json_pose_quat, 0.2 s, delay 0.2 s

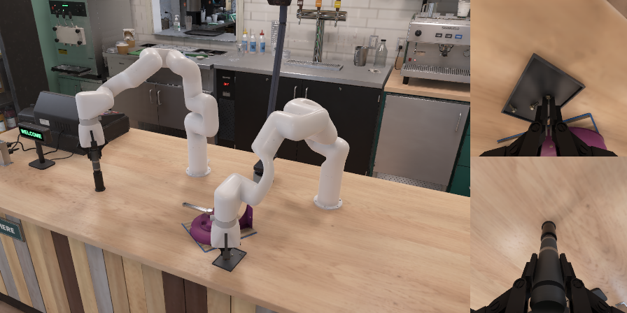R 406 -658 183, 0 0 -100, 76 -65 0, 32. L 584 85 30, -12 -7 -99, 47 -88 1, 3. Camera 1584 590 962, -81 -38 -44, -43 90 0
{"right": {"position": [0.406, -0.658, 0.183], "rotation": [0.000, 0.908, 0.419, 0.002], "gripper": 0.032}, "left": {"position": [0.584, 0.085, 0.030], "rotation": [0.019, 0.968, 0.242, -0.065], "gripper": 0.003}}

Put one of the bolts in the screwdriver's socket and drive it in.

{"right": {"position": [0.407, -0.658, 0.194], "rotation": [0.001, 0.908, 0.419, 0.002], "gripper": 0.001}, "left": {"position": [0.583, 0.086, 0.041], "rotation": [0.020, 0.968, 0.241, -0.066], "gripper": 0.000}}
